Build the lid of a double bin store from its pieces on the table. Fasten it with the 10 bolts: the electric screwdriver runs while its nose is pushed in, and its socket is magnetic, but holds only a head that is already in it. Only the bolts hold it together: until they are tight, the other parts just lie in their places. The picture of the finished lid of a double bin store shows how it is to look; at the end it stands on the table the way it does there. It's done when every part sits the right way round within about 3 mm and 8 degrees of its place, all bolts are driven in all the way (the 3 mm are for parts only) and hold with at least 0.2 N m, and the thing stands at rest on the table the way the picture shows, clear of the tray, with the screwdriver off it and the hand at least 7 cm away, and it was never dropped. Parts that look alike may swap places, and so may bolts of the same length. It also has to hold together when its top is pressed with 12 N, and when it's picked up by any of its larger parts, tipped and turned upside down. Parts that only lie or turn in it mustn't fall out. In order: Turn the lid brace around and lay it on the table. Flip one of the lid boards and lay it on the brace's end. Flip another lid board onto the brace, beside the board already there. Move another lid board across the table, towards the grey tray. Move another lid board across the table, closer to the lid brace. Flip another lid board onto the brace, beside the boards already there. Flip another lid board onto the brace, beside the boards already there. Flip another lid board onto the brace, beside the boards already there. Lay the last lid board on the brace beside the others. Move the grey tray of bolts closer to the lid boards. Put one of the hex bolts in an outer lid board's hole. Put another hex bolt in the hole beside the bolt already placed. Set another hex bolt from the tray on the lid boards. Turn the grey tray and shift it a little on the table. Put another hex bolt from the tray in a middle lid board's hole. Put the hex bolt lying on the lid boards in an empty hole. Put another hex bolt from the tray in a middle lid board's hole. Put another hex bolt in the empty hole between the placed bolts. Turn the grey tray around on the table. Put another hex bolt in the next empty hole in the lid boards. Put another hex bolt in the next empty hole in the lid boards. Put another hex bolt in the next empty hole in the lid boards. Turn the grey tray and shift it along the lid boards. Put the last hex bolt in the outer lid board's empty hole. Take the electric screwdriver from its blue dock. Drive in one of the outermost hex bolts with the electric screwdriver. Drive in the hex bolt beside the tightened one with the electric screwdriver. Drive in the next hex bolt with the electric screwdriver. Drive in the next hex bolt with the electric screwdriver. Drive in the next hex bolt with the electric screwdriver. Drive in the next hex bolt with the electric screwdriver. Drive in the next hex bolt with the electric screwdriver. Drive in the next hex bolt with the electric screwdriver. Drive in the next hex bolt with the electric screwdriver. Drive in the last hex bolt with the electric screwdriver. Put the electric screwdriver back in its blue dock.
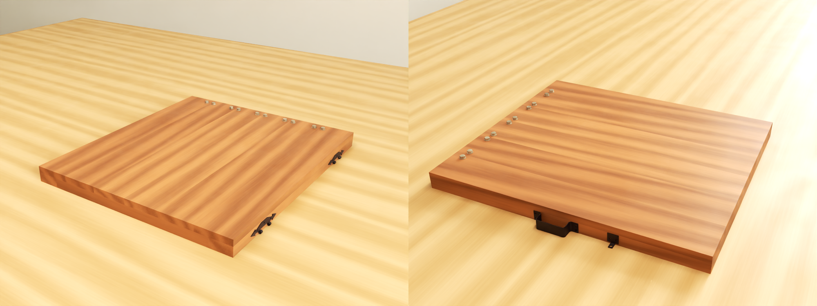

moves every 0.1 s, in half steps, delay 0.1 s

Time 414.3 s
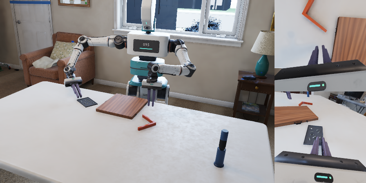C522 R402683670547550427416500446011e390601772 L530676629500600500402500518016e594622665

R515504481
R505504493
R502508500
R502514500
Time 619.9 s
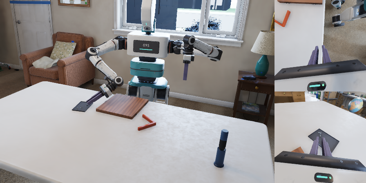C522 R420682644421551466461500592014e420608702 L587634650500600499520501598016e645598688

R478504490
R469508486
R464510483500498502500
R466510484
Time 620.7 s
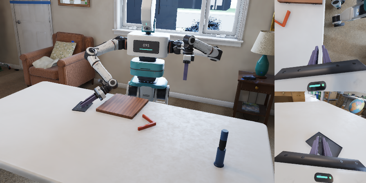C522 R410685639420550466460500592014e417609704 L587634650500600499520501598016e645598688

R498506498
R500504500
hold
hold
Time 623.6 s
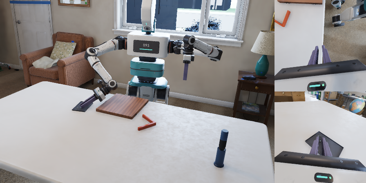C522 R409687639420550466460500592014e418609704 L587634650500600499520501598016e645598688

R498506500
R498506500
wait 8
R500506500500500498486
hold
hold
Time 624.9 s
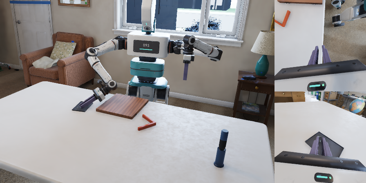C522 R408687639420549465460500592014e418610704 L587634650500600499520501598016e645598688

hold
hold
hold
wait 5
R498498502
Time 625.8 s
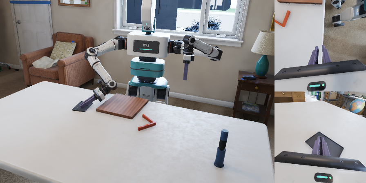C522 R408687639420549465460501592006e418610704 L587634650500600499520501598016e645598688

R501488504
R509474506504496499500
R522468510508490498500
R551476519513476495500
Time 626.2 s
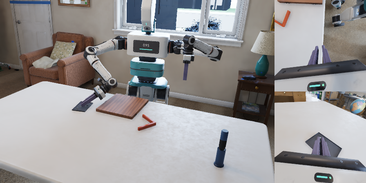C522 R410683640422551464458499591006e416607705 L587634650500600499520501598016e645598688

R580486525521464494500
R593492527525460493500e494468501
R593494527527458493500 Le500500500
R596494532527456493500
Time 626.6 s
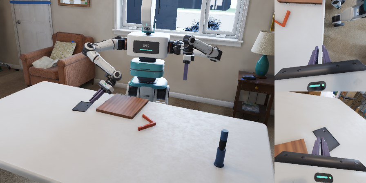C522 R430680646438563453431486571006e413599706 L587634650500600500520500598016e644599688

R601496537527454491500
R604500541529454490500
R602496541529454490500
R600496542527454491500
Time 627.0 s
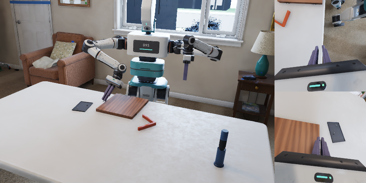C522 R453679655461577449410480539006e414594706 L587634650500600500520501598016e645598688

R594496543527456491500
R596496542527456493500e516474489
R598494542529454492500 Le500500500
R600492544529454490500
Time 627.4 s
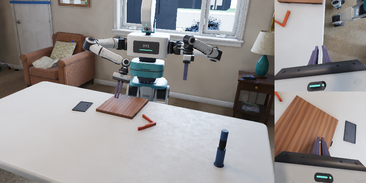C522 R474678664482588456402481502006e417589703 L587634650500600500520501598016e644599688

R602494543529454490500
R600500542529454490500
R595496538527456491500
R589500540525460491500
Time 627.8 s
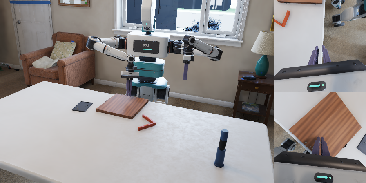C522 R493677673498596471406489469006e423587699 L587635650500600500520501598016e645598688

R580504535523464491500
R558512523515474493500
R531520512507486497500
R511522506
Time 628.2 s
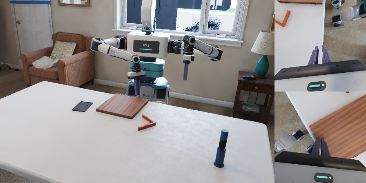C522 R508678679508599485415499447006e430589694 L587634650500600499520501598016e645598688

R502518502
R498510500
hold
R500500500
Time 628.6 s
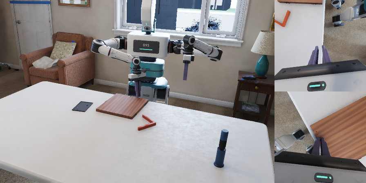C522 R509682680509599486416500446006e432592693 L587634650500600499520501598016e645598688

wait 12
R500502500
R498506500
R498508500500498500500
R498508498
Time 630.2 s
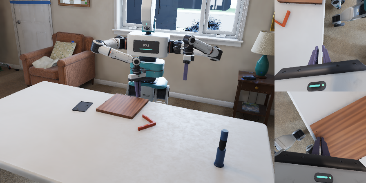C522 R509682680509599486416500446006e432592693 L587634650500600499520501598016e645598688

R498508498
R496508501
hold
R494508503
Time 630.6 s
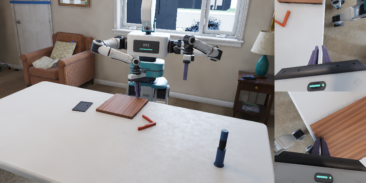C522 R509682680509599486416500445006e431592694 L587634650500600499520501598016e645598688

R494506503
R493506505
R497506505505500503500
R497508505509500506500
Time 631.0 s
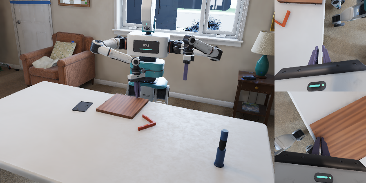C522 R508683680509599486416500446006e431593694 L587634650500600499520501598016e645598688

R496510503516500511500
R496510503523500514500
R498510502526500517500
R498508502526500517500
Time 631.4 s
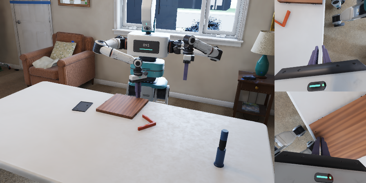C522 R509683679499600502416500446006e438593690 L587634650500600499520501598016e645598688

R498508500523500516500
R500506500523500516500
R500504500521500514500
R500504500519500513500
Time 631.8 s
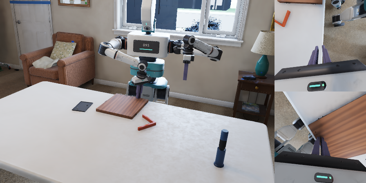C522 R509684679489598518416501446006e446595688 L587634650500600499520501598016e645598688

R500502500512500508500
R500504500505500503500
R500506500
hold
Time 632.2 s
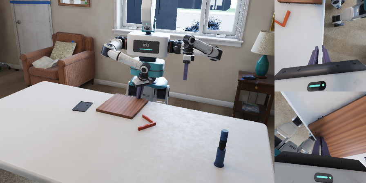C522 R509684679484595525416500446006e452597686 L587634650500600499520501598016e645598688

R500508500
hold
hold
R500508500500500500500
Re487564507
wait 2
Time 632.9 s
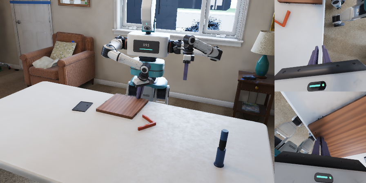C522 R509684679483595525416500445006e451602687 L587634650500600499520501598016e645598688

hold
hold
hold
hold
hold
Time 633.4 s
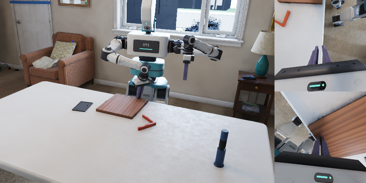C522 R509684679484595525416500446006e450605687 L587634651500600499520501598016e645598688

hold
hold
hold
hold
hold
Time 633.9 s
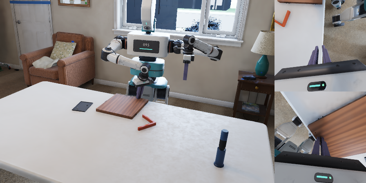C522 R509684679484595525416500446006e450605687 L587634650500600499520501598016e645598688

hold
hold
hold
hold
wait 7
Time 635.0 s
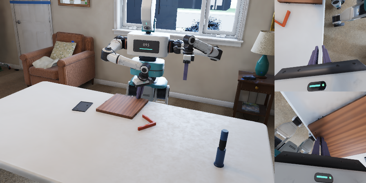C522 R509684679484595525416500446006e450605687 L587634650500600499520501598016e645598688

hold
hold
hold
hold
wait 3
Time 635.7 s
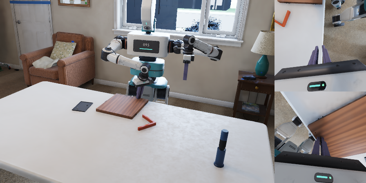C522 R509684679484595525416500446006e450605687 L587634650500600499520501598016e645598688

hold
hold
hold
hold
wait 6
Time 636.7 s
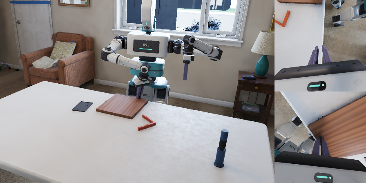C522 R509684679484595525416500446006e450605687 L587634650500600499520501598016e645598688

hold
hold
hold
R500508502500500500515
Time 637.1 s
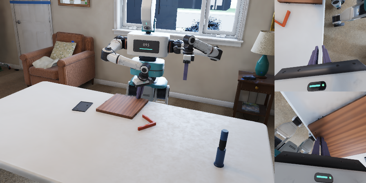C522 R509684679484595525416500446006e450605687 L587634650500600499520501598016e645598688

R500508502500500500505
hold
hold
R496508499
hold
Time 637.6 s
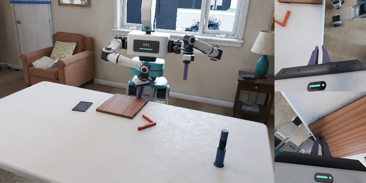C522 R509684679484595525416500446011e450605687 L587634650500600499520501598016e645598688

hold
hold
R498504500
R498500502
R494488501
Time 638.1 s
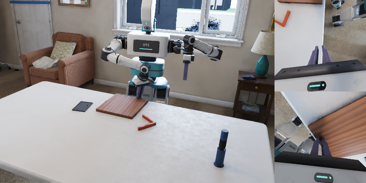C522 R509684679484595525416500446011e450605687 L587634650500600499520501598016e645598688

R489470498496504501500
R478462492488510502500
R459466488476520503500
R437472480466528505500
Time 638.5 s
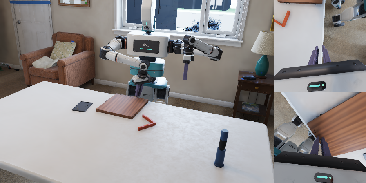C522 R505678678484597520413496451011e443599689 L587634650500600499520501598016e645598688

R419478473460534506500
R412482468456538506500
R410482469456538506500
R410482469457536508500
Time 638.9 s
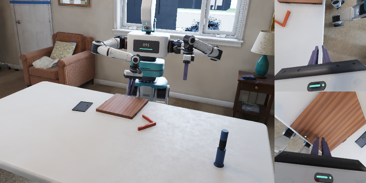C522 R490674673483598496405482475011e430593694 L587634650499600499520501598016e645598688

R408486469455538509500
R409492471455538509500
R410504477455538509500
R411516481454538507500
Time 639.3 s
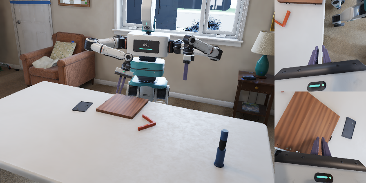C522 R469671666472591469404475511011e417590703 L587634650499600499520501598016e645598688

R409526481454538507500e472530526
R406530480455538509500 Le498504498
R410526479455536509500
R410522479456536506500
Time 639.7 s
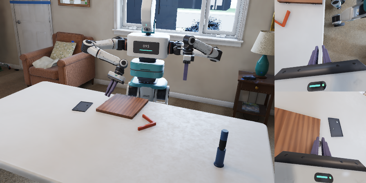C522 R447676661454573449415481550011e409600710 L587634650500600499520501598016e645598688

R410526479456536506500e494542511
R421524481461532508500 Le500500500
R446514486473522505500
R470508492484512503500
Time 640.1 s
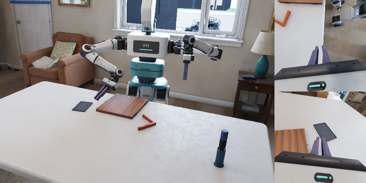C522 R429682657437553443432497573011e408609713 L587635651500600499520501598016e645598688

R487500494e506500497
R498502498500502500500
R502500500
R502502500500500500500
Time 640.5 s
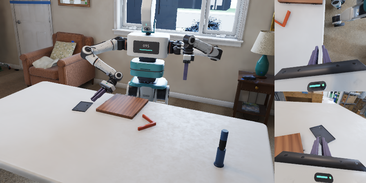C522 R426682656435550444435500576011e409609712 L587634650500600499520501598016e645597688

R500500500
hold
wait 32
R498500498
R490502492
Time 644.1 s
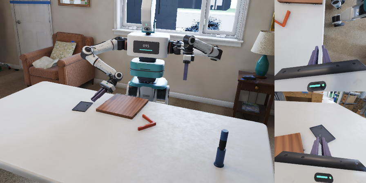C522 R426682656435550443434500576011e409609712 L587634650500600499520501598016e645597688

R482504481
R472506471
R467508466
R468508472
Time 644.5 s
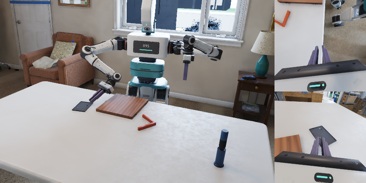C522 R422683652434550444435500576011e408608713 L587634650500600499520501598016e645597688

R476506482
R488504492
R497506496e503494495
R500510498 Le497506496
